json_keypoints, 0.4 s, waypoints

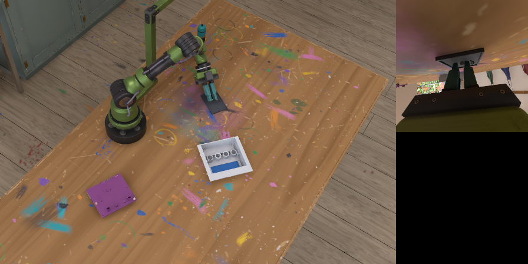R 209 336 22, 66 -40 -64, 52 85 0, 14. Camera 841 -889 1657, -29 51 -81, 83 56 6
{"arm": {"points": [129.9, 383.6, 99.2, 199.6, 321.2, 22.2, 217.5, 350.5, 22.3]}}

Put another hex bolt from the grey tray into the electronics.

{"arm": {"points": [129.8, 382.9, 106.2, 201.5, 323.8, 29.2, 215.4, 346.5, 29.3]}}
